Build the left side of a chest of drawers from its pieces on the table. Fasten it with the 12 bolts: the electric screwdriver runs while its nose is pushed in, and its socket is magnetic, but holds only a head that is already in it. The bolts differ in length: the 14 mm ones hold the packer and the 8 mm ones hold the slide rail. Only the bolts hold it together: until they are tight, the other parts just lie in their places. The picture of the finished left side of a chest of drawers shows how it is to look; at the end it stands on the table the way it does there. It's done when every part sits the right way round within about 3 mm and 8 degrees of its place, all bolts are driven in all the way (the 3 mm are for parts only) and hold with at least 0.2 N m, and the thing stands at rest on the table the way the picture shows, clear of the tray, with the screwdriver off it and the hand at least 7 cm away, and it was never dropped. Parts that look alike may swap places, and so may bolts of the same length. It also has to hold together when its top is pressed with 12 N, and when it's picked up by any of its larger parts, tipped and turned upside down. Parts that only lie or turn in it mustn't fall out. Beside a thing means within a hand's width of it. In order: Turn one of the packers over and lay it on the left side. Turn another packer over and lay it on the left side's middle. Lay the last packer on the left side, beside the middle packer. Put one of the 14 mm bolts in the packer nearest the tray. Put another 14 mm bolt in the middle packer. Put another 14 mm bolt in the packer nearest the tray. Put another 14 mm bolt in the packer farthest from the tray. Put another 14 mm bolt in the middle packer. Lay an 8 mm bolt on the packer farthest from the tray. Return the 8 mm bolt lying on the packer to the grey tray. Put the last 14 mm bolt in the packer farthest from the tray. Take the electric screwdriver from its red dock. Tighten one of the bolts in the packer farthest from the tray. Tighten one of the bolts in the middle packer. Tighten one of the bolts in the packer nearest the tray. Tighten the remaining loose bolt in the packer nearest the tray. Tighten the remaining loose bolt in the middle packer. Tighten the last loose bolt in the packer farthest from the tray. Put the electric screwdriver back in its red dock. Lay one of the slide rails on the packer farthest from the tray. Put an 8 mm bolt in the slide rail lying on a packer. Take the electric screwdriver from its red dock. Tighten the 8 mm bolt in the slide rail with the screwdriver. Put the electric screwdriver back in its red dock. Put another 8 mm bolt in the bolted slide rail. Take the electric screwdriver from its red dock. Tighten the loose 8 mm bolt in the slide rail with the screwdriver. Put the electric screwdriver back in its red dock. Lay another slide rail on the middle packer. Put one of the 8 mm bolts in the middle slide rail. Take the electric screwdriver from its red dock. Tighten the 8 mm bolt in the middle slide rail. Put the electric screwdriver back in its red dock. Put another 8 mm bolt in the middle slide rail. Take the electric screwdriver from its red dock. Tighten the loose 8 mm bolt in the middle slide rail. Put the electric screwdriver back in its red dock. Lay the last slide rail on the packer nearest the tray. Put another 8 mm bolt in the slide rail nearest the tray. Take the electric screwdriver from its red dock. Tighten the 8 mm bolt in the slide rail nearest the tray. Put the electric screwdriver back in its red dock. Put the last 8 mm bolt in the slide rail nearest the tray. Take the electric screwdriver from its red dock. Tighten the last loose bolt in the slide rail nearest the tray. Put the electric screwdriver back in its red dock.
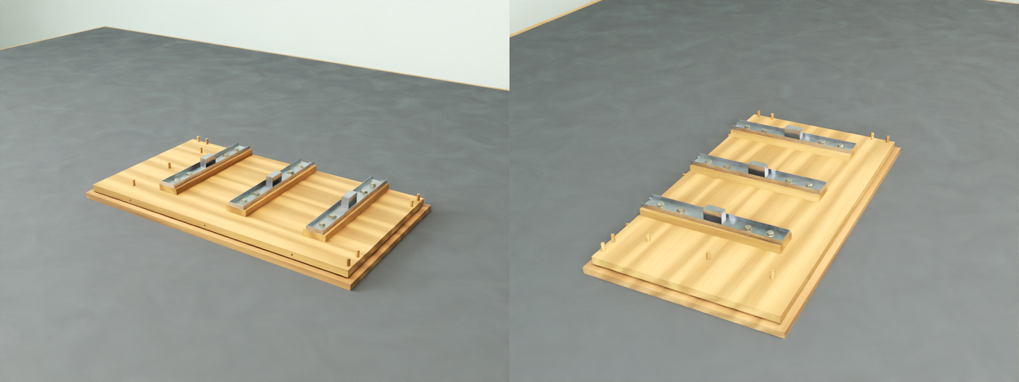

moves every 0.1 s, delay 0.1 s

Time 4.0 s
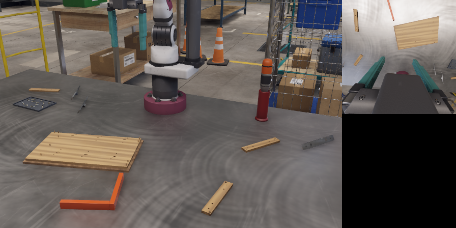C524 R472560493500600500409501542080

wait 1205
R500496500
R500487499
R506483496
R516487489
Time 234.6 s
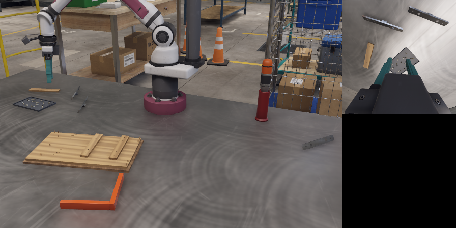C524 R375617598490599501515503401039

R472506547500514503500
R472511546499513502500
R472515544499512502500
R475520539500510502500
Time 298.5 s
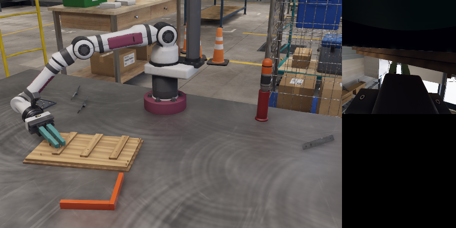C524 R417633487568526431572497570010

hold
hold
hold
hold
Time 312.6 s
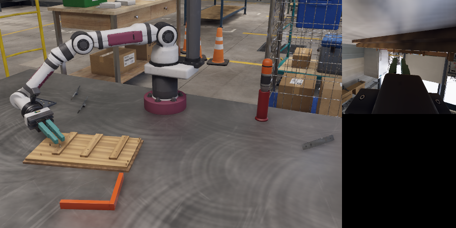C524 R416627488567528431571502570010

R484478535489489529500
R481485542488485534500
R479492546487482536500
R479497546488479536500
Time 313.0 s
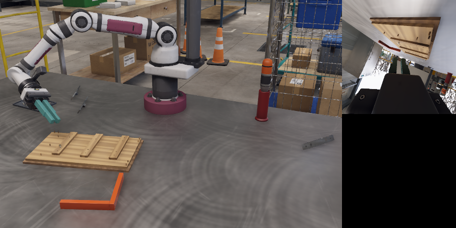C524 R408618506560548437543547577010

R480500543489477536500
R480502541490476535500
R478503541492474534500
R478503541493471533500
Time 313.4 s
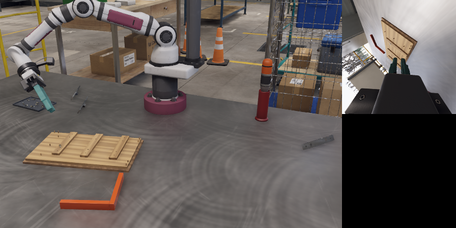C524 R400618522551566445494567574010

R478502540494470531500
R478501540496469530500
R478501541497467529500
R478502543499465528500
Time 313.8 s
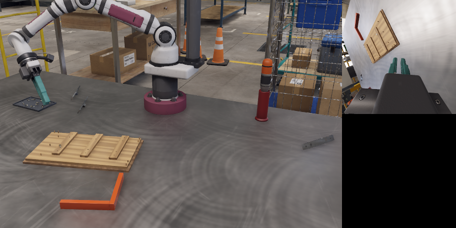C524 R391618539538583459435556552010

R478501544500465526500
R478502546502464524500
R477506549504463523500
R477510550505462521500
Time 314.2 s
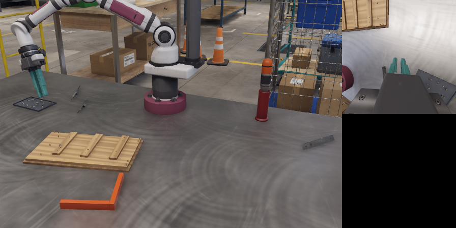C524 R380620561520595477402521501010

R477515549506463519500
R479521542507468515500
R484529529506477511500
R489530517504485507500
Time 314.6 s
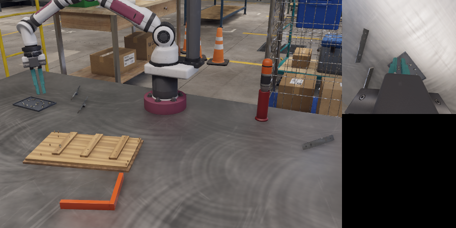C524 R372629578507599490409502458010

R495523507503493504500
R498515502
R499509500
R499504500
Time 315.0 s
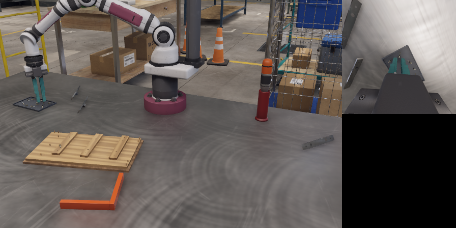C524 R371636580504600493412500452010

hold
hold
hold
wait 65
R500500500500502500500
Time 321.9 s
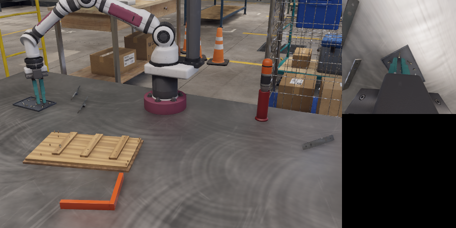C524 R371636580504600493412500453010

R502501499500508500500
R503501498500513500500
R502501498500513500500
R502502498500509500500
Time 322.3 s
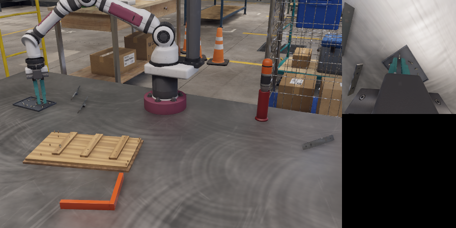C524 R371637579503600493406500466010

R501503499500504500500
R500504500
R500504500
R500504499
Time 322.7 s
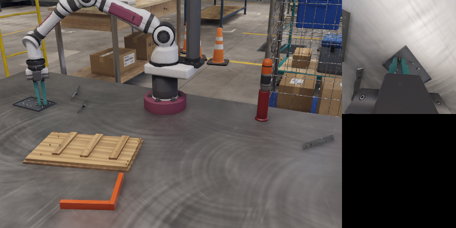C524 R372638579503600493405500470010

R500503499
R499502499
R500502499
hold
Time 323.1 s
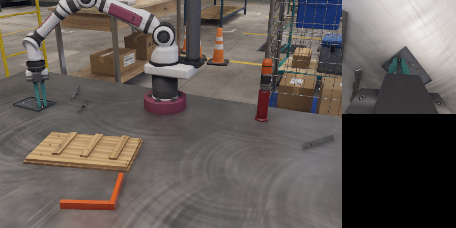C524 R372640578503600493405500470010

hold
R500500500500500500490
hold
hold
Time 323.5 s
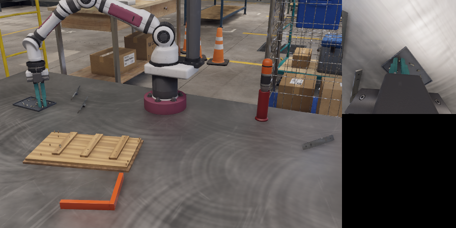C524 R372640578503600493405500470006

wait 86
R500499500
R500491500
R501481499500502500500
R506473492497509498500
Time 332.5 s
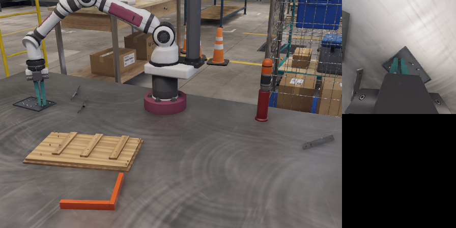C524 R372636578502600493404500471006

R513470482494517496500
R520473471491525493500
R526479462489532490500
R530485457488536487500
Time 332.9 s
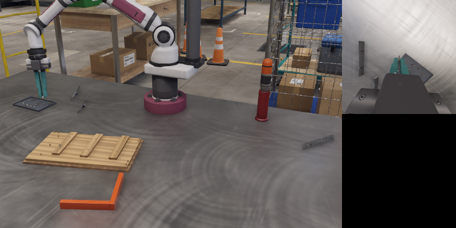C524 R380624567505598480400506506006

R531490455487537485500
R530493456487538482500
R529494458488537480500
R530495459488536478500
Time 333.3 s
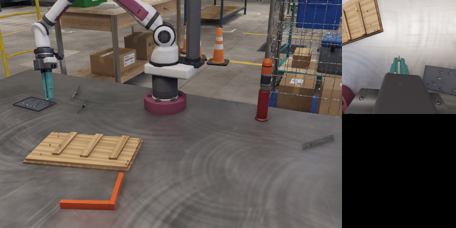C524 R394621546512589457427537558006

R530496460489535476500
R528495460490534474500
R527494460490533472500
R528495461490531471500
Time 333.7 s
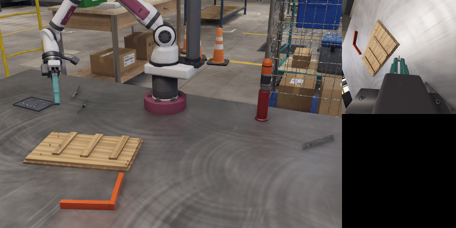C524 R406619529517576437482565574006

R528495461491530469500
R526494462492528467500
R525494462492526466500
R525494460492525465500
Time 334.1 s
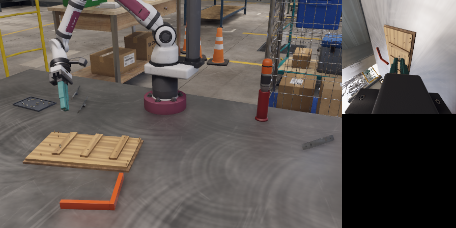C524 R417616512521559422543566562006

R526496457493523463500
R527498457493521462500
R528501457493519462500
R529507458494516463500
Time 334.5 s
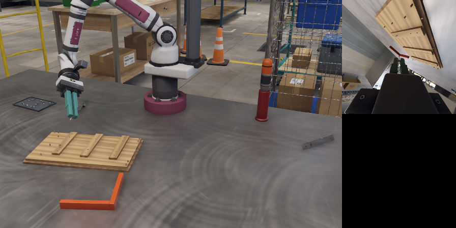C524 R429616494524539411587533537006

R528513461495513466500
R521521471496509474500
R513527482497506482500
R507525493499503490500
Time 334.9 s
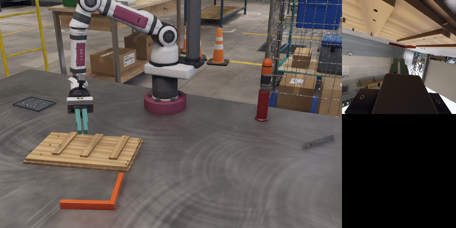C524 R437626483525526407597502526006

R503518499
R502511501
R502507501
hold
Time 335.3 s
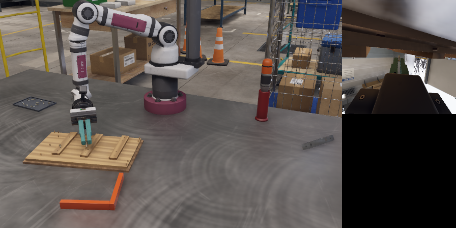C524 R438630483524526406597501525006

hold
R500501500
hold
hold
hold
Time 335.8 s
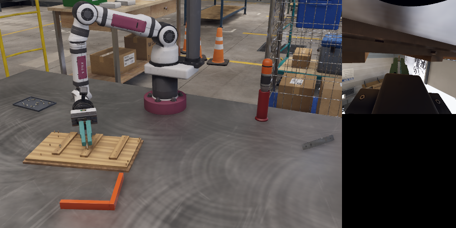C524 R438630483524526407597501525006

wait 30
R501501500
R501502500
R500503500
R500503500
R500502501
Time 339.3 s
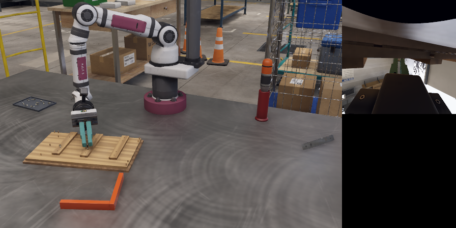C524 R438631483524526407597501525006

R501502501
R501502500
R500502499
R500503499
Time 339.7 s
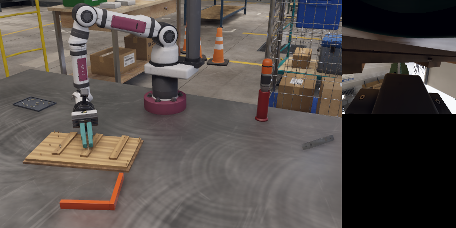C524 R438632483524526407597501525006

R500503500
R500502501
hold
hold
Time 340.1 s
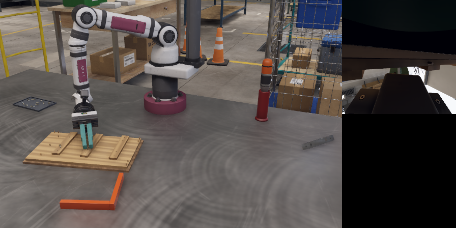C524 R438633483524526407597501525006

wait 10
R501500500500500500514
R501500500500500500504
hold
hold
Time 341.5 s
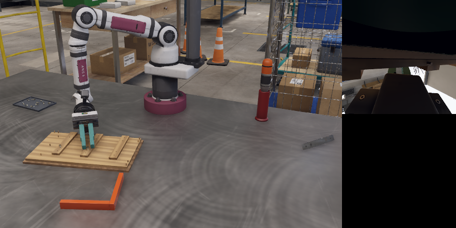C524 R438633483524526407597501525010

hold
hold
hold
hold
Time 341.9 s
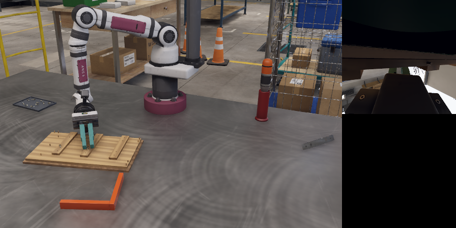C524 R438633483524526407597501525010

hold
hold
hold
hold
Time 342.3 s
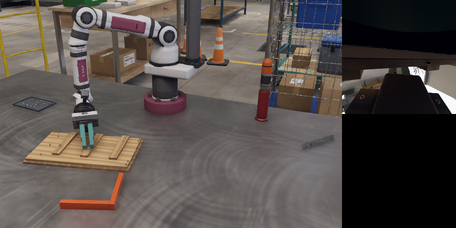C524 R438633483524526407597501525010

hold
hold
hold
hold
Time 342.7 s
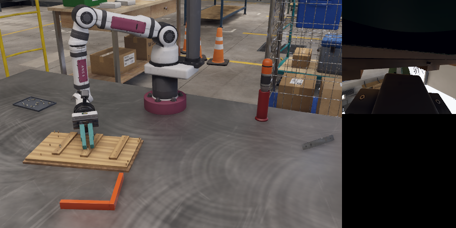C524 R438633483524526407597501525010

hold
hold
hold
hold
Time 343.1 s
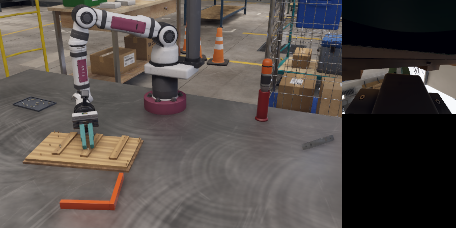C524 R438633483524526407597501525010

hold
hold
hold
hold
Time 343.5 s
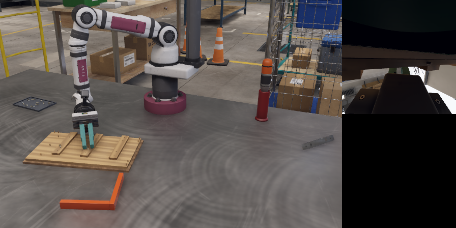C524 R438633483524526407597501525010

hold
hold
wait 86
R500495500
R499487500
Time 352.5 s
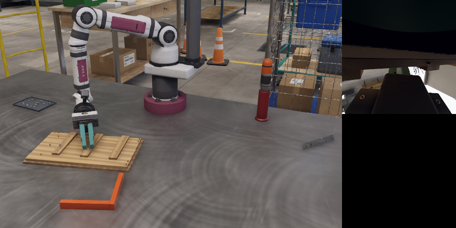C524 R438633483524526407597501525010

R496477506500499505500
R492470514501496514500
R485471524502492522500
R477478534503489529500
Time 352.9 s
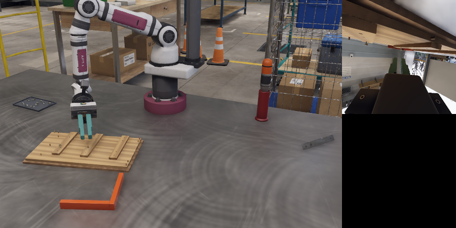C524 R436623487524531408595514529010

R473486540503486534500
R471491543503484536500
R470496543504481537500
R470499542505479537500
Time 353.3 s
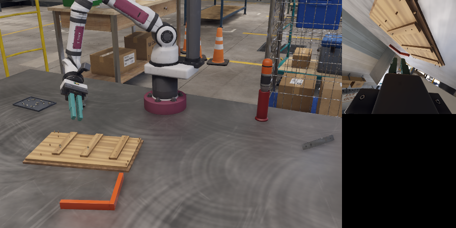C524 R424617505523547414569554548010

R471501540506477536500
R472504540506475535500
R473505540506474534500
R474505539506472533500
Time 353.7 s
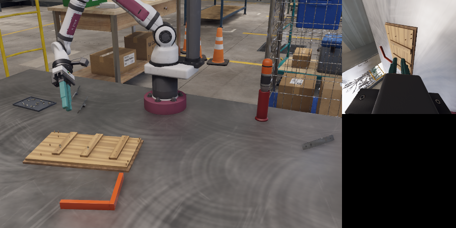C524 R412617522521564426513573567010

R474504537507471531500
R474502536507470529500
R474502536508468528500
R474503538508466526500
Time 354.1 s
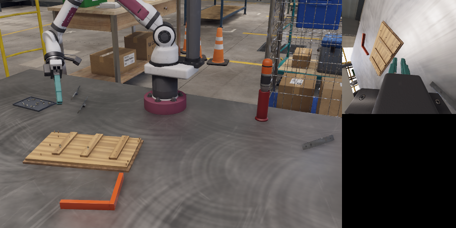C524 R400618540517581443446556563010

R474503540509465524500
R475503540509464523500
R474502541509463521500
R473502543510463519500
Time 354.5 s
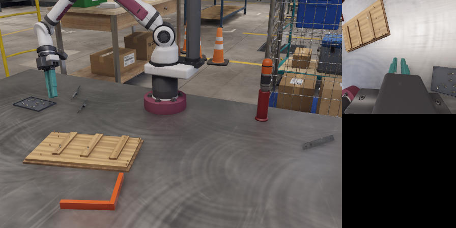C524 R389619557513591462407525527010

R472503544510462517500
R471505543511462515500
R469510543511463513500
R469517542510465510500
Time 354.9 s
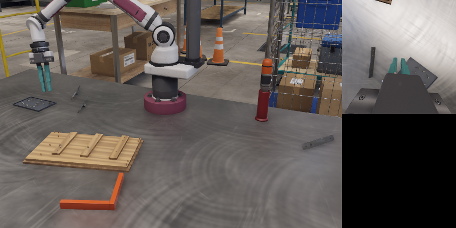C524 R379621573509597479402505481010

R474524534509472507500
R482529522507480505500
R490527512504488504500
R497521506502495502500
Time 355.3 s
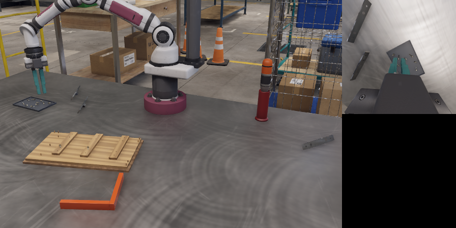C524 R370631586506600492415501447010

R500513503
R500507501
R499504501
hold
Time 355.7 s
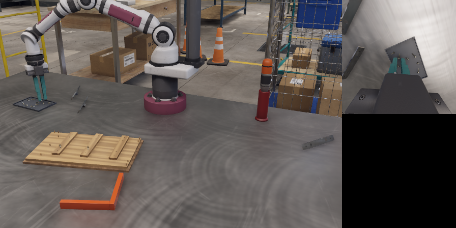C524 R369636587505600493417500445010

hold
hold
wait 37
R501500499500504500500
R501501498500509500500
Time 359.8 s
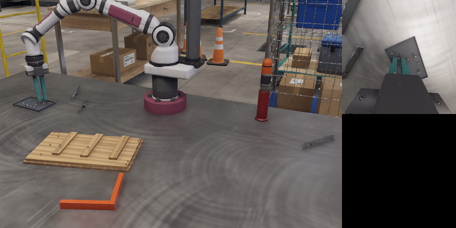C524 R369636587505600493415500447010

R501502499500510500500
R501502500500507500500
R501503501
R501504501500501500500
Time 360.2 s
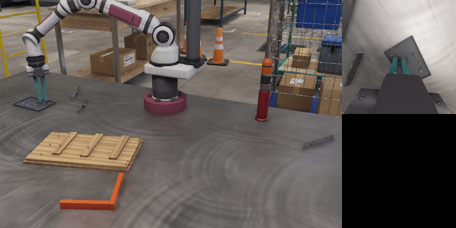C524 R370638587504600493410500456010

R501505500
R500504500
R500503500
R500503500
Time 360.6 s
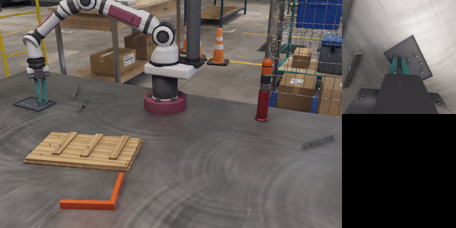C524 R370639587504600493410500456010

R500503500
R500502500
R501502500500500500490
hold
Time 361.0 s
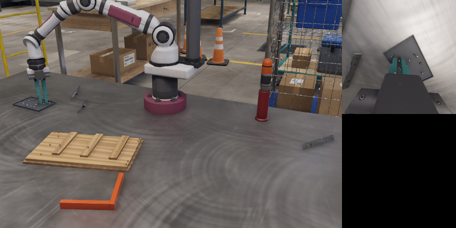C524 R370640587504600493410500456006

hold
hold
hold
hold
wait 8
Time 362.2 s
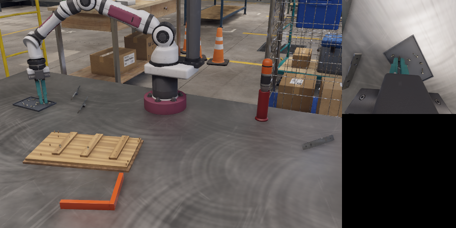C524 R370640587504600493410500456006

hold
hold
hold
hold
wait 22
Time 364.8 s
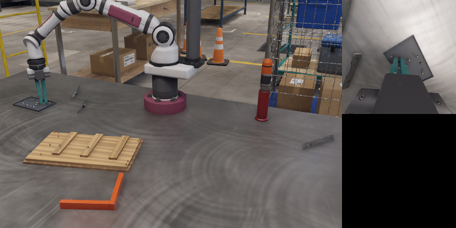C524 R370640587504600493410500456006

hold
hold
hold
hold
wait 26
